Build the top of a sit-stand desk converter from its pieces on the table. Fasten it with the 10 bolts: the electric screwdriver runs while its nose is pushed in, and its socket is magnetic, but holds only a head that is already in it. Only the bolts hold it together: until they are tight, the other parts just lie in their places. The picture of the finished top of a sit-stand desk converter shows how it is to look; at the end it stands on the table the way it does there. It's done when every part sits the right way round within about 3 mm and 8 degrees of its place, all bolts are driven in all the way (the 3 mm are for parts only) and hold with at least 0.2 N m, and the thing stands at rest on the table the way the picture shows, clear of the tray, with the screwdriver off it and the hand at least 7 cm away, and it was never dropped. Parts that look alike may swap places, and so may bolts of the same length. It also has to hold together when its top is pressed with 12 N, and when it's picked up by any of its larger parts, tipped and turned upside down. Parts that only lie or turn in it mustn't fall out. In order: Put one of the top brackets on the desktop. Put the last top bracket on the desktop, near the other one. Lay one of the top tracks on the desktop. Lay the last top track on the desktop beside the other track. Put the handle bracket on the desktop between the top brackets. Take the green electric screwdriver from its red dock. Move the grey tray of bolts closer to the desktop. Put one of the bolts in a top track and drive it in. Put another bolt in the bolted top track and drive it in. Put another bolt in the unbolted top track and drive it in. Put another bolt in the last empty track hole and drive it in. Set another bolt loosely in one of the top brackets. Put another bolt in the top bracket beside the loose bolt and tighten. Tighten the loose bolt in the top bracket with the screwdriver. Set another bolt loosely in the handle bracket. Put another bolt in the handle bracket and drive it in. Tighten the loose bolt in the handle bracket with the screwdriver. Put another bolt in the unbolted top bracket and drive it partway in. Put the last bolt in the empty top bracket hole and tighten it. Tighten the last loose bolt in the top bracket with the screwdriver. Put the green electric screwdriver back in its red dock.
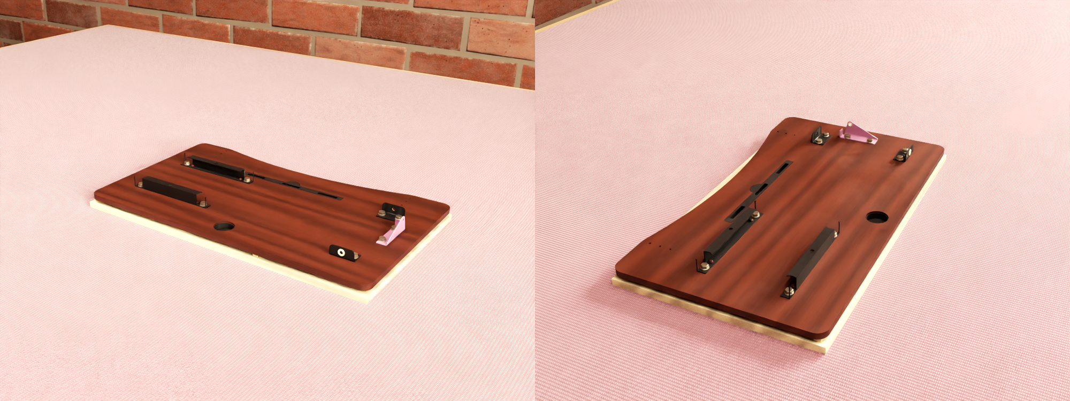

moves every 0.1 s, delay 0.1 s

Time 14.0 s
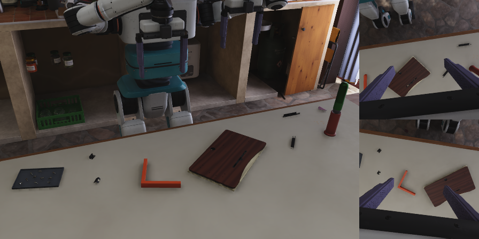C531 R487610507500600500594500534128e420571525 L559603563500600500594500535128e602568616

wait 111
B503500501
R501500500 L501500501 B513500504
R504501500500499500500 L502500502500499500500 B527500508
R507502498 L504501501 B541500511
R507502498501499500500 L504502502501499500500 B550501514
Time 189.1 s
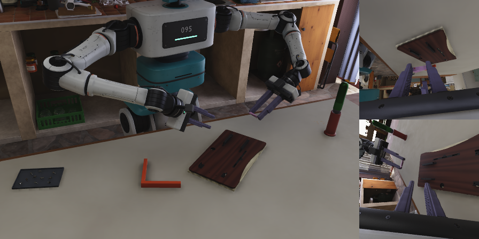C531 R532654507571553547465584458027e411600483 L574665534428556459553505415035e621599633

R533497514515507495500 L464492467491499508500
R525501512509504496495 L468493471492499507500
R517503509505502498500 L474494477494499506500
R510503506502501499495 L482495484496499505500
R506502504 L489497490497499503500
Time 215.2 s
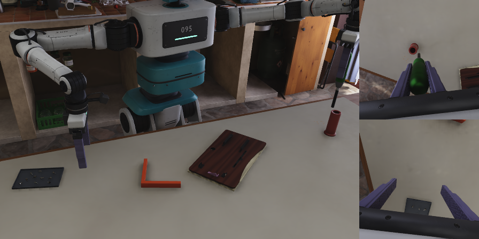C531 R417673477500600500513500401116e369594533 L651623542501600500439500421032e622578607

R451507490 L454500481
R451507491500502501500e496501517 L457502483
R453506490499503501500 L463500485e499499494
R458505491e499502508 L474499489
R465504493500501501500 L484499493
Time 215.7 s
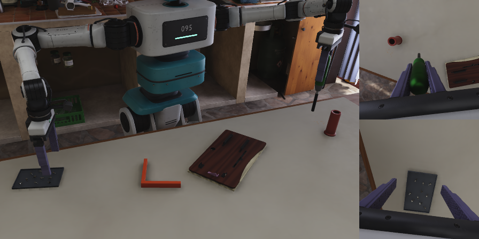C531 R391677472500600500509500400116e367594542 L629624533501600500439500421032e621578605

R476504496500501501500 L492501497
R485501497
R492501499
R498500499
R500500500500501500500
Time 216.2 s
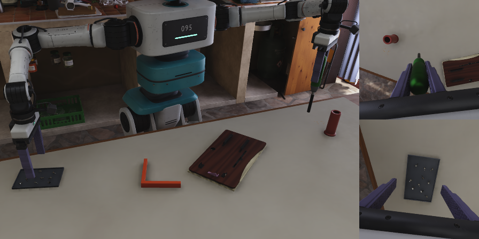C531 R383678471500600500508500400116e367594542 L627624533500600500439500421032e621578604

hold
hold
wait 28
R500501500
R500503499
R500506499500499500500
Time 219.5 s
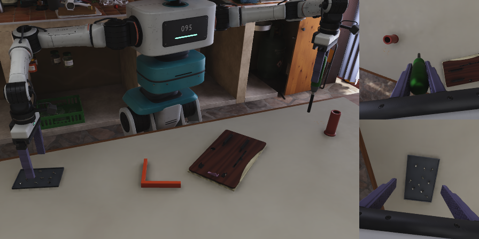C531 R383678471500600500507500400116e367594542 L627624533500600500439500421032e621578604

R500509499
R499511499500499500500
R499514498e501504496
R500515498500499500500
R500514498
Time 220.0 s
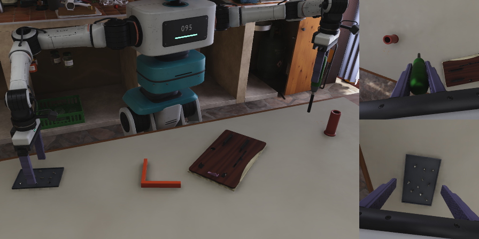C531 R383684470500600500509500400116e367595540 L627624533500600500439500421032e621578604

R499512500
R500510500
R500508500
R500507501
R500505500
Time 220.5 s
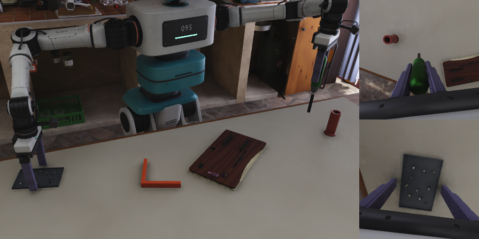C531 R383690470500600500510500400116e368595538 L627624533500600500439500421032e621578604

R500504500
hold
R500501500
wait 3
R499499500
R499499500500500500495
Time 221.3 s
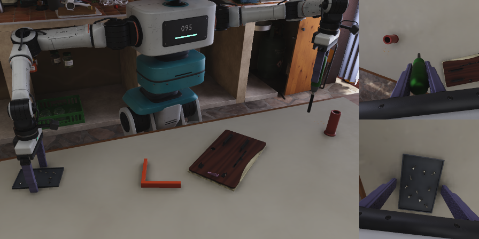C531 R383691470500600500510500400116e368595537 L628624533500600500439500421032e621578604

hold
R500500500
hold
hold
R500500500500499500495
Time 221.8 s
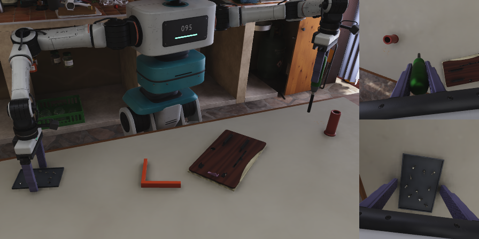C531 R383691470500600500510500400111e368595537 L627624533500600500439500421032e621578604

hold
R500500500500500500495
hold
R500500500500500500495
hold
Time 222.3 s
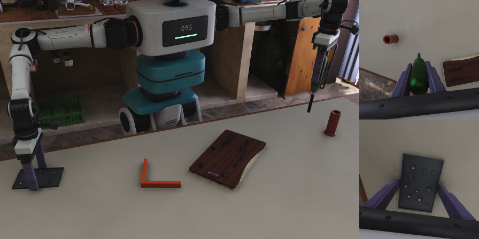C531 R383691470500600500510500401096e368595537 L627624533500600500439500421032e621578604

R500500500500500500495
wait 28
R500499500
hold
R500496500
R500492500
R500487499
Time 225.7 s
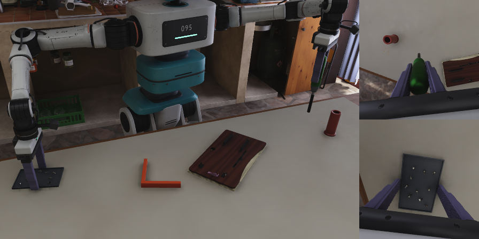C531 R383691470500600501510501400095e368595537 L627624532500600500439500421032e621578604

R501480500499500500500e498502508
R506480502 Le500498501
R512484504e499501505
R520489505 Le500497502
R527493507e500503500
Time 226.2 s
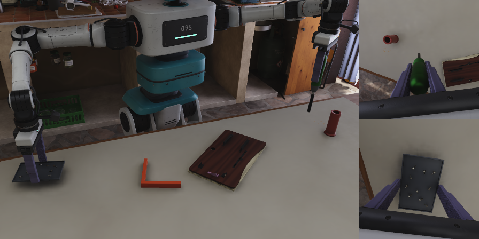C531 R387683471499600500510500401096e367594540 L627624533500600500439500421032e621578604

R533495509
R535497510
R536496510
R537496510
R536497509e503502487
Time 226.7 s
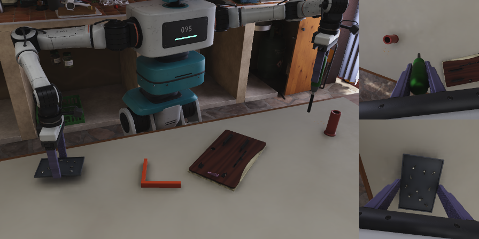C531 R405682476499600500510500400096e368594536 L627624532500600500439500421032e621579604

R536497509 Le500498502
R537497510e505501483
R537497510
R533499510
R528500508
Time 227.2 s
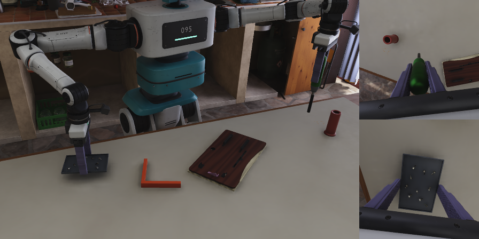C531 R424682480499600500510500400096e370594528 L627624533500600500439500421032e621579604

R520504506
R514507504
R508508502
R503508501
R500507501
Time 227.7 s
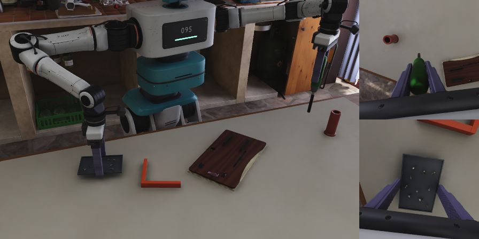C531 R434687482499600500510500401096e374594518 L627624532500600500439500421032e621579604

R499506500
R499503499
R500501500
hold
R500499501
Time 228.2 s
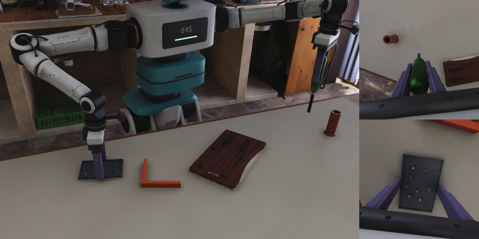C531 R434691482500600500510500401096e375594517 L627624532500600500439500421032e621579604

R500499501
R500499501
hold
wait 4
R500502500499500500520
hold
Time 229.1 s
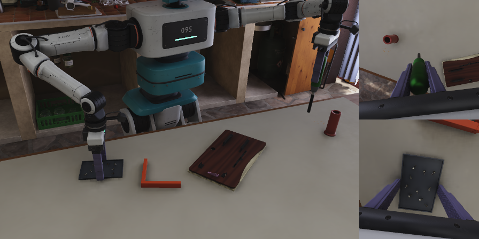C531 R434691482500600500510500401096e375594517 L627624532500600500439500421032e621579604

hold
hold
R500500501500500500500
hold
hold
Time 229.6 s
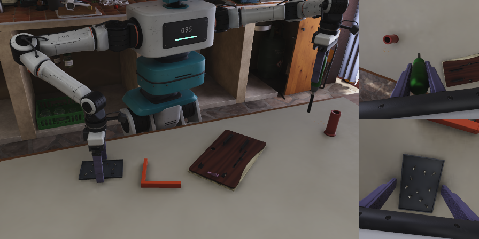C531 R434691483500600500510500401116e375594517 L628624533500600500439500421032e621579604

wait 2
R499499500
R499497500
R500493500
R500488500
R500484500
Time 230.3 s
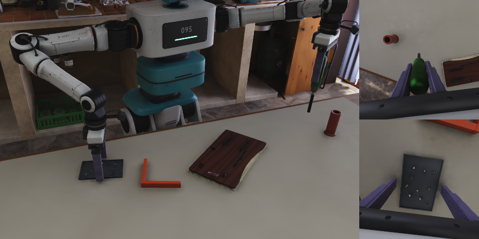C531 R434689483500600500510500401116e374594518 L627624533500600500439500421032e621579604

R500483500
R500485501
R500489500
R500494500
hold
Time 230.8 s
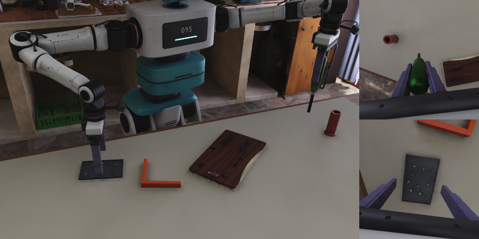C531 R434681483500600500510500401116e373594521 L627624533500600500439500421032e621579604

hold
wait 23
R500493500
R500484500
R500485500
hold
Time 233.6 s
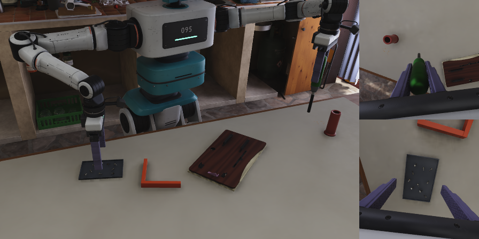C531 R434676483500600500510500401116e372594522 L628624533500600500439500421032e621579604

hold
R499500500
hold
B500500497
R496500502500501500500 L497499495500501500500 B500500486
R487500506500503500500 L493499484500503500500 B500500469
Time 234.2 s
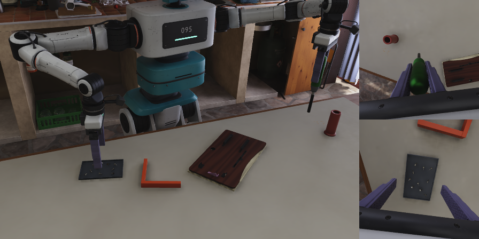C531 R434676483500600500510500400116e372593523 L627624532500600500439500421032e621579604

R480501510500505500500 L487498475500505499500 B500500457
R481501510500505500500e492502525 L486498477500505499500 B500500457
B500500468
R506499497500499500500 L506499508499499500500 B500500486
R517499489500496500500 L515499520499495500500
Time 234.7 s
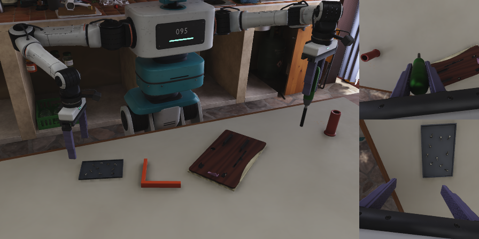C531 R412676496500600500489500401116e361594548 L611624505500600500424501435032e618578578

R519500488500495500500 L516499523500494501500
R512500492500496500500 L510499516
R504500496 L503498507500499500500
R501500499
R500500500500500500500
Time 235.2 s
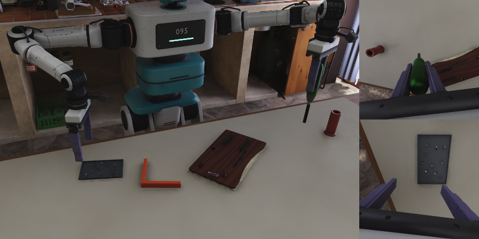C531 R419676491500600500496500400116e363594539 L617624514500600500428500430032e621579585

R500500500 L501499500
L501499501
R501500500 L500499501
R500500500
hold
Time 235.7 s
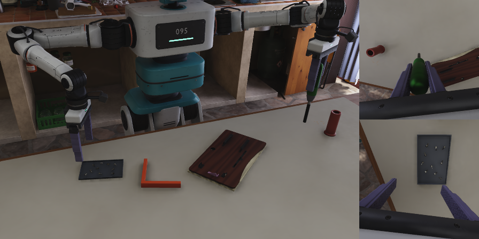C531 R419676491500600500496500400116e363594539 L617624514500600500428500430032e621579585

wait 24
R500500500500500500460
R504501498500498501460 L496499501
R510503495500495502460 L491501503
R520506491499491503500 L484503505
R529508487499488505460 L476504508
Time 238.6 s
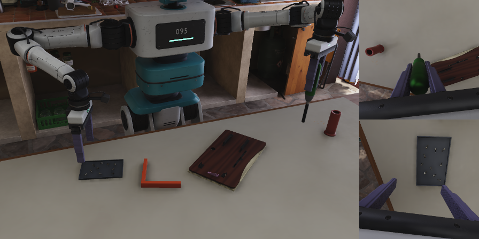C531 R421677490498600500500500400114e364594535 L615624514500600500428500430032e621580586

R534511484499486506460 L468505511
R536513484499485506460 L463507512
R529513487499487505460 L460507514
R520513491499491504460 L460507514
R510511495499495502474 L460507514
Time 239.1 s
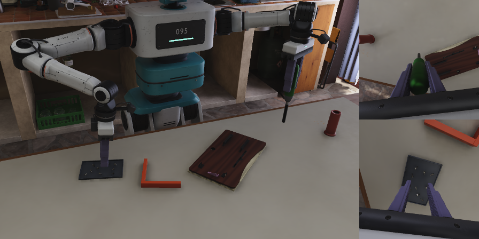C531 R438683482488599497525500403034e378597510 L598628520501600499428500430032e622581589

R503508499 L460507514
R500505500 L459507514
L459507514
L460508514e496495489
L461508514
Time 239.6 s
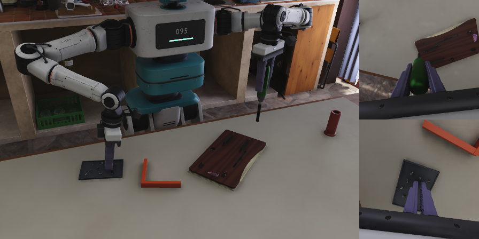C531 R441687481486599496529500404007e382598506 L573633529500600499428500430032e621581585

L464507512
L469506510
L478504508
L486502506
L492500503
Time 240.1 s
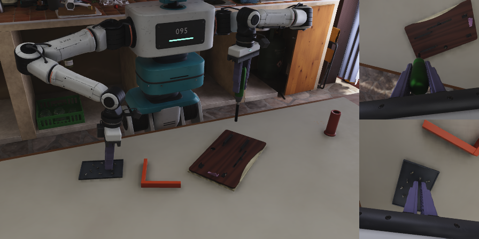C531 R441687481486599496529500404007e382598506 L558637535500600499428500430032e618580579

hold
hold
hold
hold
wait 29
R500501500500499500500
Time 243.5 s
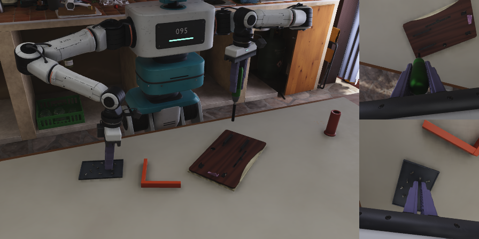C531 R441687481486599496529500404007e382598506 L556637536500600500428499430032e618580578

R500502499500498500500
R500503499500498500500
R500504500500498500500
R500504501500497500500
R500504500
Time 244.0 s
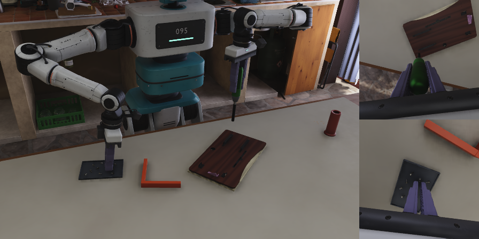C531 R440689481486599495533500406007e382599506 L556637536500600500428499430032e618580578

R501504500
R501503500
R500502500
R500502500
R500502500
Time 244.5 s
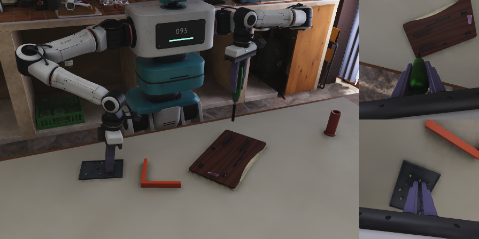C531 R441690481486599495533500406007e382599506 L556637536500600500428499430032e618580578

hold
R499501500
R499501500500499500497
hold
R500501500500500500500
R500501500
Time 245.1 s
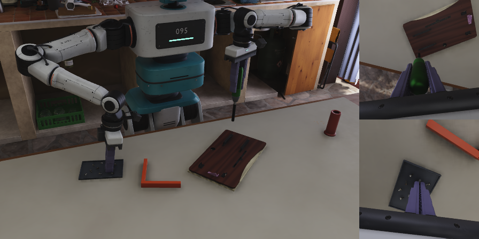C531 R441690481486599495534500406002e382599506 L556637536500600500428499430032e618580578

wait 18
R500501500500500500497
R500500500
R500497500
R500491500
R502486501501500499500 L500499500
R507484504502499498500
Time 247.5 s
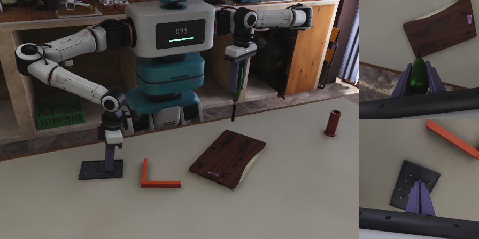C531 R441688481487599495534500406002e382598506 L556637536500600500428500430032e618580578

R515484507504498497500
R526487511507496496500
R535492516510495494500e516497485
R542497519512494491500
R547500522513493489500
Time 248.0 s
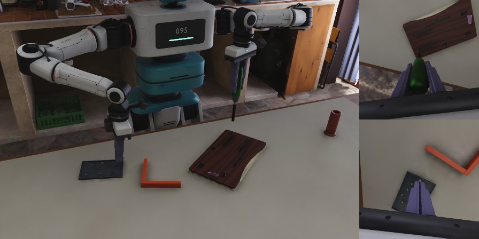C531 R452681485494600505539507408002e386597502 L556637536500600500428500430032e618579578

R549501522513493489500e522506483
R550500521512494488500
R550500522512494487500
R549500523512494487500
R549501522511494487500e525512488
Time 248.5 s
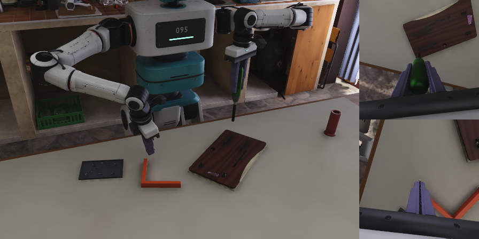C531 R482681498515594531555518419002e402603492 L556637536500600500428500430032e618579578

R549501522511494487500
R548499522511494486500
R548498522510495485500
R548499522510495485500
R548499521510495486500
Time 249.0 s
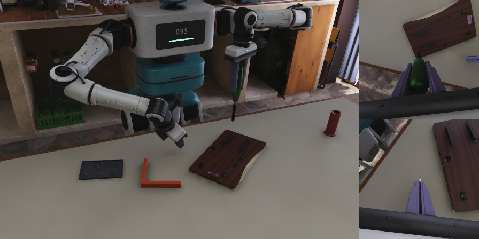C531 R507681509531581550568518429002e414610488 L556637536500600500428500430032e618580578

R548499521510496486500
R548499521509496485500
R548499520509497484500e531525506
R547498520509497485500
R545498520508498486500
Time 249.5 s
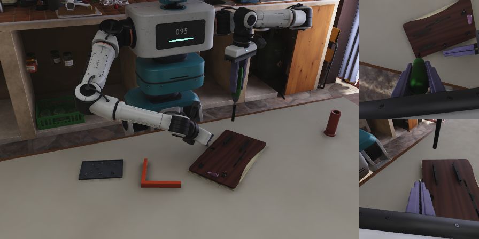C531 R537681521547556568579509439002e435627489 L556637536500600500428500430032e618580578

R540498521506499488500
R532498519504499490500
R524498517503500494500
R516498514502500497500
R509499511
